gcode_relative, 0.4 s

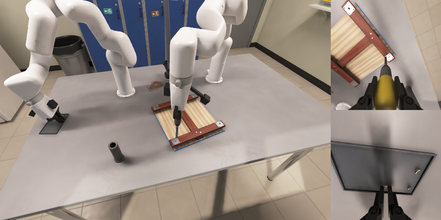R 252 -703 31, 3 24 -97, -99 11 0, 8. L 534 -96 225, 0 -1 -100, 89 -46 0, 34. Camera 940 -231 658, -69 14 -71, 22 98 -2

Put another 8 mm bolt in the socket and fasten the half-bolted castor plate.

T1 G91 G1 X-0.7 Y-0.6 Z-1.0 A0.0 B0.0 C0.0 S2.9
T2 G91 G1 X0.0 Y0.0 Z0.0 A0.0 B0.0 C0.0 S0.0
